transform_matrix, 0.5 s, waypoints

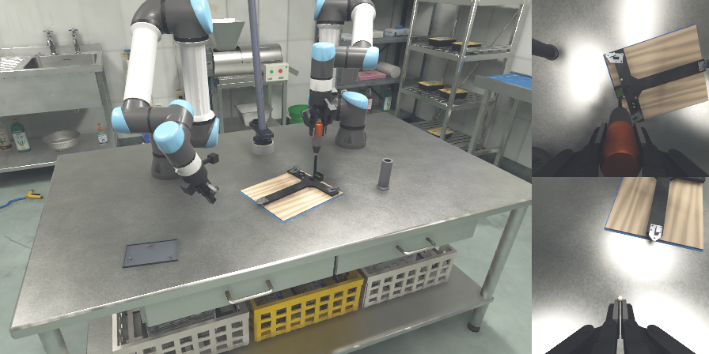R 447 -338 84, -23 39 -89, 85 53 1, 2. L 326 96 207, 2 0 -100, 1 -100 0, 35. Camera 1451 -521 700, -82 31 -48, 35 94 0
right matrix: -0.481 0.846 -0.231 0.447 0.753 0.534 0.386 -0.338 0.450 0.012 -0.893 0.084; gripper: 0.002
left matrix: 1.000 0.005 0.015 0.326 0.005 -1.000 -0.005 0.096 0.015 0.005 -1.000 0.207; gripper: 0.035

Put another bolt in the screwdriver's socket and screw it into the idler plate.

right matrix: -0.348 0.861 -0.372 0.414 0.584 0.509 0.632 -0.243 0.733 0.003 -0.680 0.092; gripper: 0.000
left matrix: 1.000 0.005 0.017 0.326 0.005 -1.000 -0.005 0.096 0.017 0.005 -1.000 0.204; gripper: 0.000
